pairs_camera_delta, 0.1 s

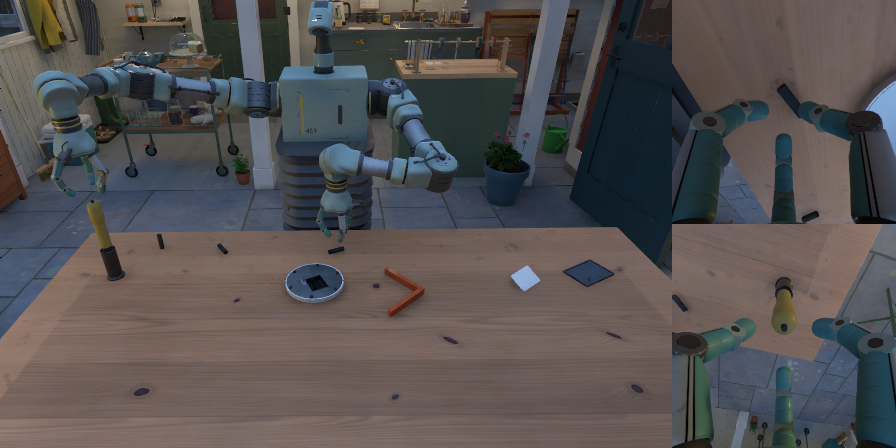R -629 -95 1163, 1 86 51, -97 -12 23, 62, tips 0 -39 147, 34 19 146, -34 19 147. L 4 29 1369, 1 86 51, 31 49 -82, 34, tips 0 25 146, 22 -13 147, -21 -13 146. Base. Camera 1545, -1 -86 -51

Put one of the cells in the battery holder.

R: position x=+0 y=+0 z=+0 grip=+1 thumb thumb_x=+0 thumb_y=+0 thumb_z=+0 index index_x=+0 index_y=+0 index_z=+0 middle middle_x=+0 middle_y=+0 middle_z=+0 | L: position x=+0 y=+0 z=+1 rotation rx=+0.0 ry=-4.7 rz=-2.9 grip=+1 thumb thumb_x=+0 thumb_y=+0 thumb_z=+0 index index_x=+0 index_y=+0 index_z=+0 middle middle_x=+0 middle_y=+0 middle_z=+0 | base forward=+0 left=+0 turn_left=+0.0
